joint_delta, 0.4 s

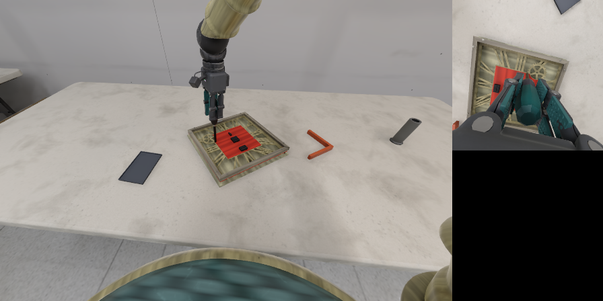R joints 155 -9 29 99 -3 -55 89, 656 111 933, -2 4 -100, 84 55 0, 27. Torso joints 407. Base. Head 6 44. Camera 131 9 1259, 71 8 -70, 11 -99 0

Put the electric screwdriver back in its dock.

R509480483501532502474474 B500500500
